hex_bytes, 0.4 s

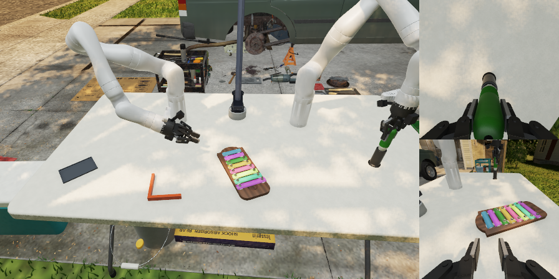R -91 671 859, 88 47 -1, -1 0 -100, 30. L 698 625 785, 1 100 0, 94 -1 33, 36. Camera 790, -2 62 78, 100 3 0

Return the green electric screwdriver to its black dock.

800800800800800800A5A7FE7FC80380180B7FF2E2
